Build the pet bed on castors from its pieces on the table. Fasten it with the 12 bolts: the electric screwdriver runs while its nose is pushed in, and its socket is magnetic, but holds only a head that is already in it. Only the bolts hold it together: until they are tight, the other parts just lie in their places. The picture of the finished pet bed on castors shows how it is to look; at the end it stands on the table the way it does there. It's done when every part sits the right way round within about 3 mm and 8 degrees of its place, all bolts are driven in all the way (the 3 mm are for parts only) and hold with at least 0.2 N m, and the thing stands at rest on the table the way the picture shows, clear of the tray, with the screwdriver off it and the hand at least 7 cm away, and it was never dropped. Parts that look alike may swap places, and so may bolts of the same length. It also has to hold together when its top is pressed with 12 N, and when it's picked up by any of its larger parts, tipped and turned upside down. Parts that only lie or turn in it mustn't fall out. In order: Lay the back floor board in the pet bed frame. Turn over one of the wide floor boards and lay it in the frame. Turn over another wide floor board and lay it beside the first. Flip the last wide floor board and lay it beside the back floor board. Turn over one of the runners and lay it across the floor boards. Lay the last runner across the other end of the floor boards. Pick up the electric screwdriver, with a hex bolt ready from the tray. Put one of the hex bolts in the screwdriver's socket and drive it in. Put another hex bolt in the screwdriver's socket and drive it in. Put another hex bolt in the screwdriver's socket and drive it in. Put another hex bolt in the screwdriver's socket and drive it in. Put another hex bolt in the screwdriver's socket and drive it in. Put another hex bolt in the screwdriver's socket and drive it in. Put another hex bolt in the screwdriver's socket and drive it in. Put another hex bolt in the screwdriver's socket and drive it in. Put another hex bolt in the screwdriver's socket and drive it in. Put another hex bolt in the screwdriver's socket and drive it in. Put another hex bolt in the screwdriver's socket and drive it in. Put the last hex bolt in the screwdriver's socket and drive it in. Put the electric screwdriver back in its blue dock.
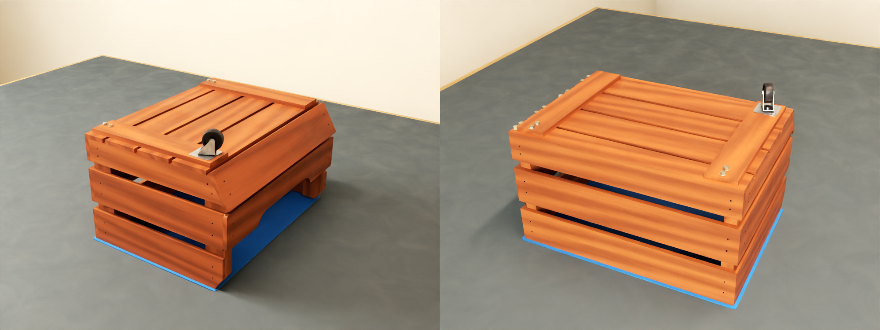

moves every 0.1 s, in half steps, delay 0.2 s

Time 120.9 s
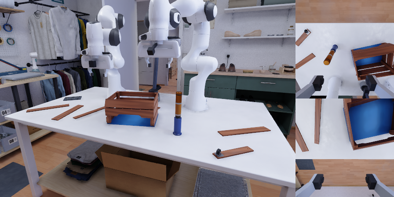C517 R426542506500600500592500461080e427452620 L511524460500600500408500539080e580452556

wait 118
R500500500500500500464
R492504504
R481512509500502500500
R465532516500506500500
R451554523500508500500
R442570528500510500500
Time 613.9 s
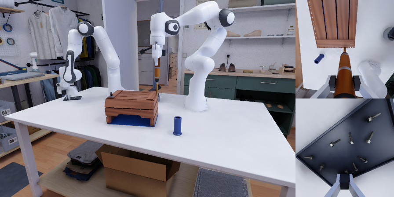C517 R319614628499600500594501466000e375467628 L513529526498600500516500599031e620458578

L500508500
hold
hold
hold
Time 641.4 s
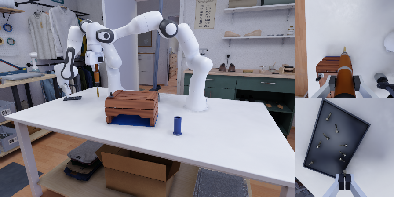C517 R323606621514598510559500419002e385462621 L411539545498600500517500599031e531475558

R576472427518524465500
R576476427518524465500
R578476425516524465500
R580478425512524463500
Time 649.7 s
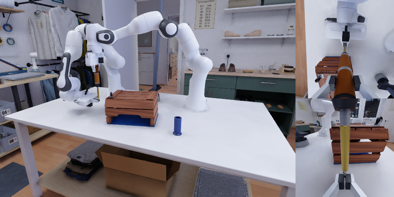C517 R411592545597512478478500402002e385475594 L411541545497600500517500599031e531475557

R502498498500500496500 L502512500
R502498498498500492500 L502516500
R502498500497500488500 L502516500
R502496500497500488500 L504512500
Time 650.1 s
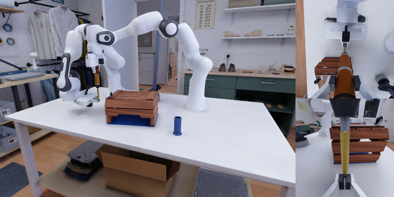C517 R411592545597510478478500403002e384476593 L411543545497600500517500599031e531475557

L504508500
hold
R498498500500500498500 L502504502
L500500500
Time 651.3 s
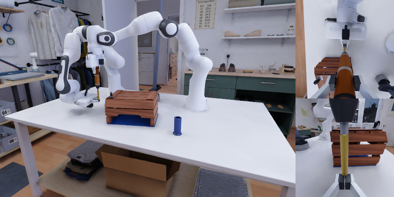C517 R412592545597504478478500402002e381478592 L412543545497600500517500599031e531475558

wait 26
R500500500500500500517
hold
hold
hold
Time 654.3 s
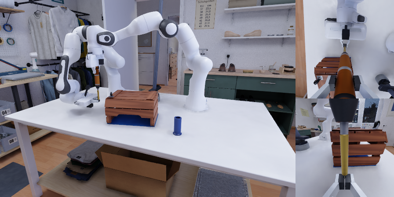C517 R412592545597504478478500402014e381478592 L412543545497600500517500599031e531475557

L500496500
L500486500
R498500500 L500474500
R488498503 L504460500
R474498508 L512450497
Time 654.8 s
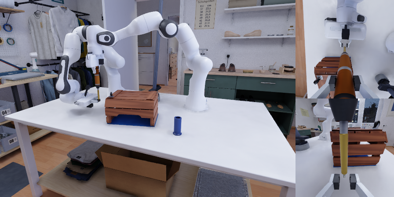C517 R412592545597504478478500402019e381478592 L412542545498600500517500599031e532475557

R457496517500504504500 L534436494
R443494525502508506496 L555430489
R430492542505514514500 L573430488
R424496561507522522500 L583440485
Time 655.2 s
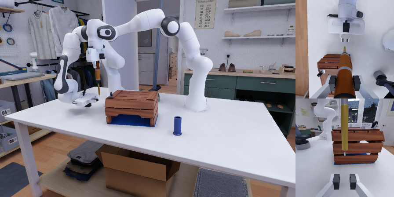C517 R405592548597505476476500403019e380477595 L417531544497600500517500599031e539468558

R420498569510528529496 L591450484
R422502571514532531500 L593456482
R420502569516534533500 L595460482
R416504569520534533500 L597462482
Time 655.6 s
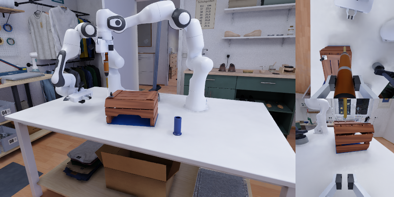C517 R389591560589523461459500409011e383468607 L435519541497600500517500599031e557457560

R414506565522534533500 L597466482
R412510561524536533500 L597470482
R409510560528536530503 L599474482
R407510558530536528500 L601478478
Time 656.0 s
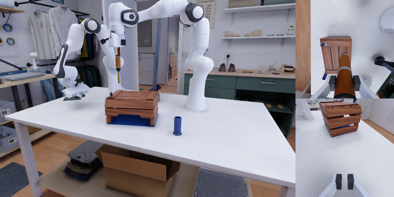C517 R371592575568548445437500422011e390460618 L455512538497600500517500599031e576451565

R407510558532536526500 L601484476
R410512564534536524496 L601492476e585502517
R414514569536538524500 L601500474
R420516575537538522500 L598506472
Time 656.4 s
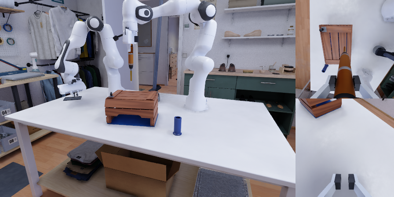C517 R351594587541571443418501442014e394457624 L477508533497600500517500599031e595451570

R431518584537538520500 L596514470
R441520592539536516500 L592524468
R456522599539536512500 L586534469
R468524602539536510500 L576540471
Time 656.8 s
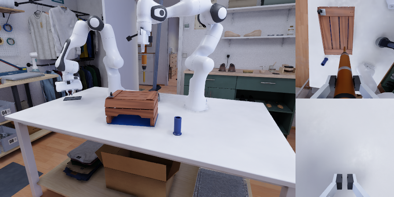C517 R335597605516588456405501467009e393457625 L498511527497600500517500599031e612454574

R480526605539534508500 L553538479
R486528605538532506500 L527528488
R492530603534530504500 L512514495
R496532596530528500500
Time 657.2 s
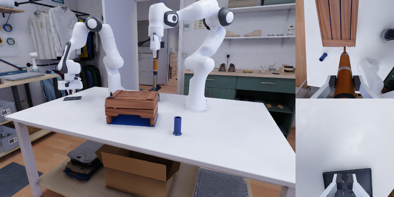C517 R329602626502598479400501493009e389459624 L511519522497600500517500599031e619457578

R498530570524520499500
R501524542516510499500
R501514518508504502500
hold
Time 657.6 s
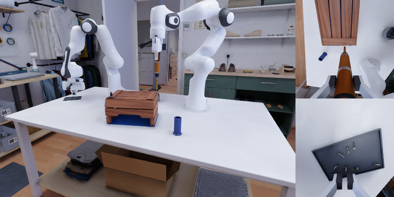C517 R328608644501600498401501510009e382464620 L512520522498600500517500599031e619457578

hold
hold
hold
hold
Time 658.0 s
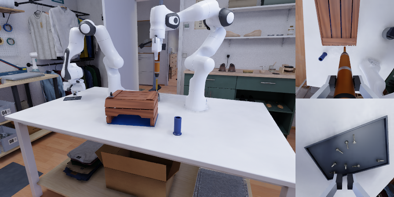C517 R328609645500600500401500511009e381464619 L512520522498600500517500599031e619457578

hold
hold
hold
hold
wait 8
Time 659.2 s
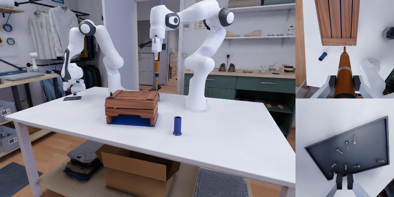C517 R328609645500600500401500511009e381464619 L512520522498600500517500599031e619457578

hold
hold
hold
hold
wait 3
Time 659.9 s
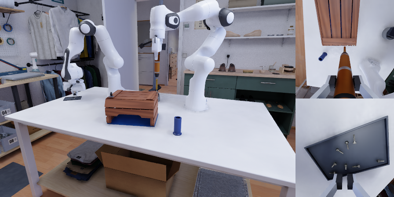C517 R328609645500600500401500511009e381464619 L512520522498600500517500599031e619457578

hold
hold
hold
hold
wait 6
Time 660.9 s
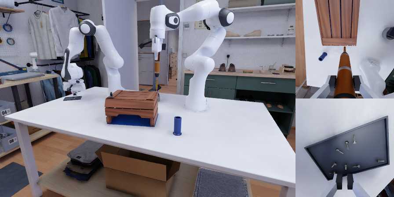C517 R328609645500600500401500511009e381464619 L512520522498600500517500599031e619457578

hold
hold
hold
hold
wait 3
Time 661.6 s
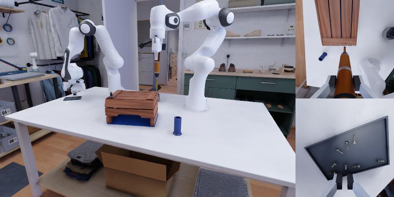C517 R328609645500600500401500511009e381464619 L512520522498600500517500599031e619457578

hold
hold
hold
hold
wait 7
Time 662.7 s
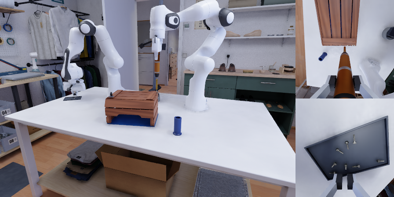C517 R328609645500600500401500511009e381464619 L512520522498600500517500599031e619457578

hold
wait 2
R496494496500506500500 L500502500
R494488492500514500500 L500508500
R487486487500526500500 L500514500
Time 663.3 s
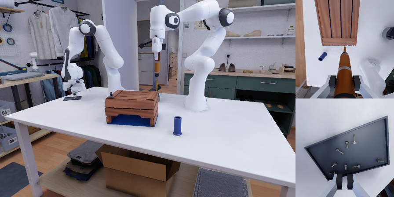C517 R328609645500600500401500513009e382464619 L512521522498600500517500599031e619457578

R485488481500542500500 L500514498
R485492479500554500500 L500512498
R493496484500558500500 L500508500
R504498494500558500500 L498506500
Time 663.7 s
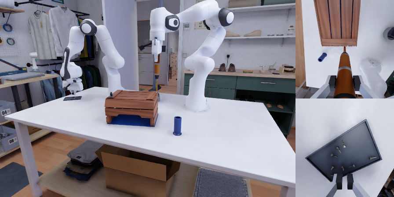C517 R325607641500600500409500541009e384464616 L512524522498600500517500599031e619457578

R514500503500558500500 L498506500
R527502510500558500500 L500506500
R535504518500558500500
R539506524500558500500 L500502500
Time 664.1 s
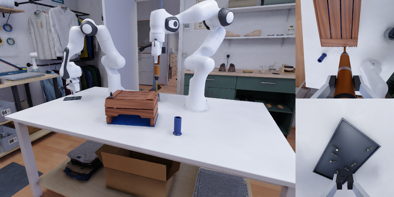C517 R328607642500600500435500576009e385464613 L512525522498600500517500599031e618457577

R540508528500554500500 L500502500
R533510522500542500500
R523510515500528500500
R512508507500514498500
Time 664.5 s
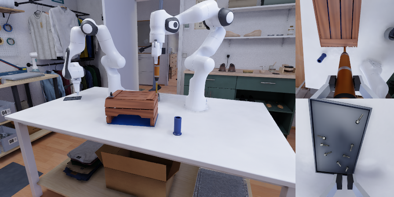C517 R336608646499600500470500595009e386463614 L512526522498600500517500599031e618457577

R504504504
hold
hold
hold
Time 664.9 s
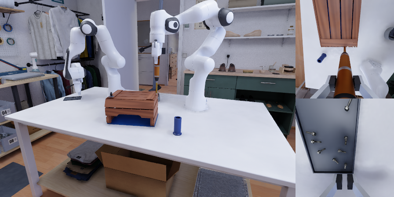C517 R338609648500600500476500597009e385464613 L512526522498600500517500599031e618457577

hold
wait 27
R498498502500496500500 L500500500
R492492504500490500500 L500504500
R483488509500478500500 L502508500
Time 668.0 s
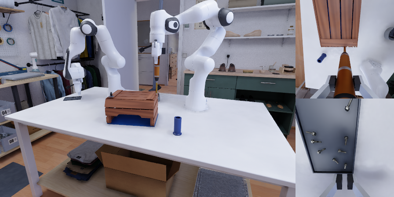C517 R337609648500600500475500597009e385464613 L512526522498600500517500599031e618457577

R469488514500460500500 L500510500
R463490516500448500500 L500508500
R461492516500444502500 L500510500
R467496512500442502500 L500510500
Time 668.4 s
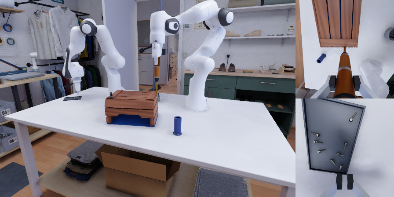C517 R332607650500600500450500587009e384464615 L512528522498600500517500599031e618456577

R474498508500440500500
R484500499500440500500 L500508500
R491502491500440502500
R501504482500442500500
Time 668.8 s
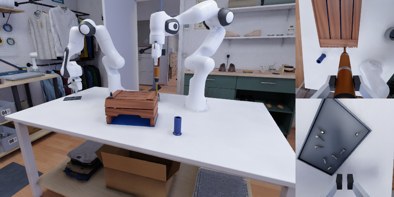C517 R326606652500600500417500556009e382464618 L512528522498600501517500599031e618456577

R511506475500444500500
R514510473500454500500 L502508500
R513512479500468500500
R507510488500482500500 L500508500
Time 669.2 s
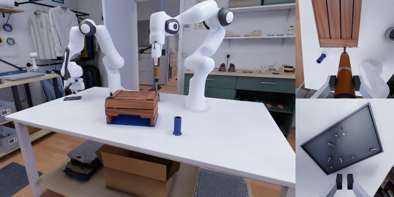C517 R327607647500600500402500518009e382464619 L512528522498600501517500599031e618456577

R504506496
hold
R500500500
hold
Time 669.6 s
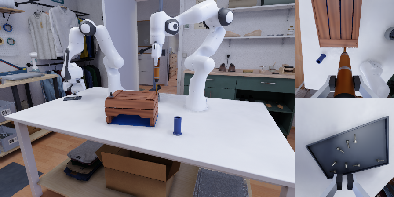C517 R329609646500600500400500510009e382464619 L512528522498600501517500599031e618456577

hold
hold
L500508500
hold
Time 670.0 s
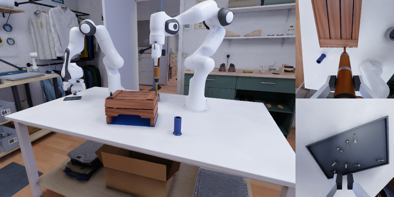C517 R329609646500600500401500510009e382464619 L512528522498600501517500599031e618456577

hold
hold
hold
hold
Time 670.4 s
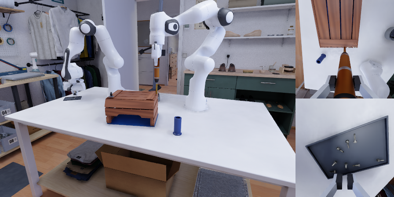C517 R329609646500600500401500510009e382464619 L512529522498600501517500599031e617456577

hold
L500508500
hold
hold
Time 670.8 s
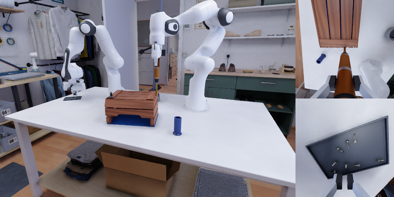C517 R329609646500600500401500510009e382464619 L512529522498600501517500599031e617456577

hold
L500508502
hold
hold
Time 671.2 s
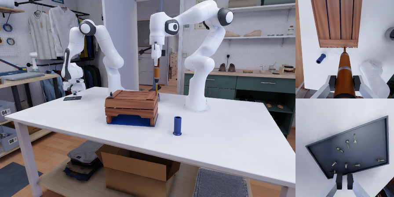C517 R329609646500600500401500510009e382464619 L512529522498600500517500599031e617456577

L502506500
hold
hold
hold
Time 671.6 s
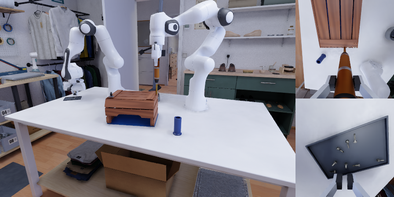C517 R329609646500600500401500510009e382464619 L512529522498600500517500599031e618456577

hold
hold
hold
hold
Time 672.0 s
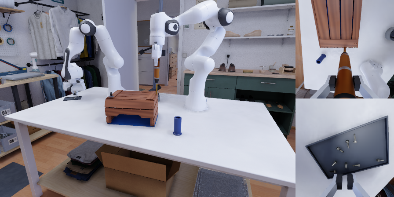C517 R329609646500600500401500510009e382464619 L512529522498600500517500599031e618456577

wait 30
R500506500 L500502500
R500516500500498500500 L500492500
R500522502 L500480500
R500522502 L496468500
R498516500 L478450497
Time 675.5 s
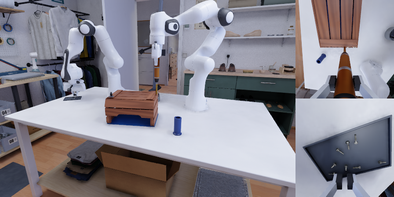C517 R329612646500600500400500509009e379466619 L512528522498600500517500599031e618457577

R500508500 L452444495
R500504500 L428444496
L414452501
R500504500 L409464514
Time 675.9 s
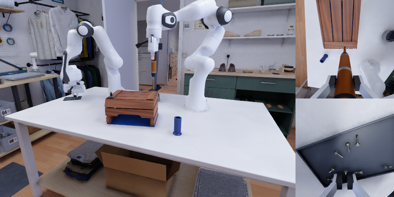C517 R328614646500600500400500509009e377468619 L503517521498600500517500599031e611454574

L407474526
L408482536
R500502500 L408488544
R500502500500500500497 L411494549
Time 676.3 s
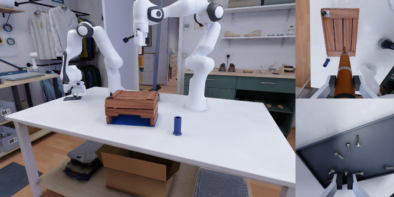C517 R328614646500600500400500509009e376468618 L483511526498600500517500599031e596451569

L413498551
L413502547
R500500500500500500497 L410508543
L410512537
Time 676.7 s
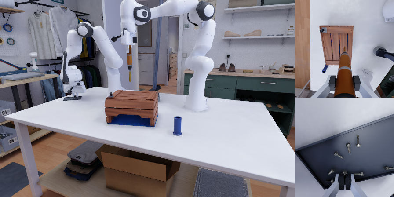C517 R328614646500600500400500509003e376468619 L464510536498600500517500599031e581451566

L408516534
R500500500500500500505 L405518526
L405524520
L405528512
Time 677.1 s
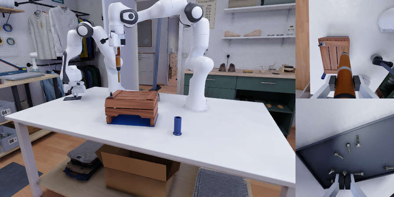C517 R328614646500600500400500509002e376468619 L444514543498600500517500599031e564455562

L406534508
L410542503498500502500e415548493
L416552501
L428562500
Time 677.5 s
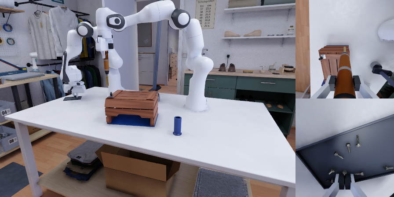C517 R328614646500600500400500509002e376468619 L424521545498600500517500599031e545464559

L444572497
L462566500
L482548501
L494524498
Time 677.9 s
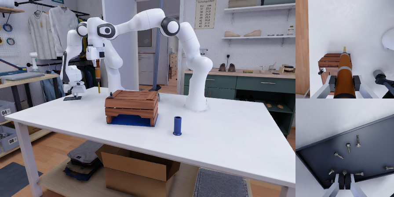C517 R328615646500600500400500509002e376468619 L412536545498600500517501599031e532474558

hold
hold
L500496500
hold
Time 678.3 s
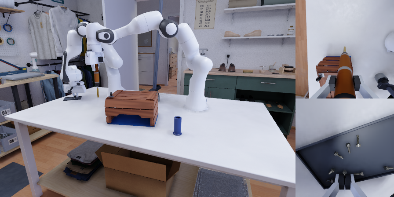C517 R328614646500600500400500509002e376468619 L411539545497600499517501599031e531475557

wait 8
R500494500
R500486500
R499476488496496500500
R498470470490490501500
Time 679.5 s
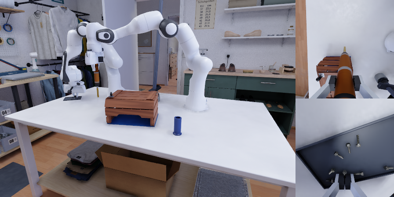C517 R328614646500600500400500509002e377467619 L411539545497600499517501599031e531475558

R499468442482482501500
R501470416474474500500
R506474401468468498500
R512476397464464494500
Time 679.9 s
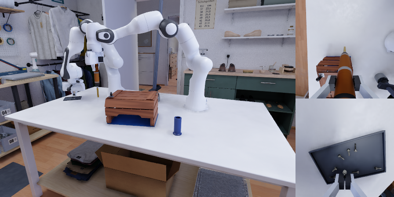C517 R328608637500600490400500500002e385461622 L411539545497600499517501599031e531475557

R522478398461464492500
R532478400459464490500
R542482405459462486500
R551484409461462484500
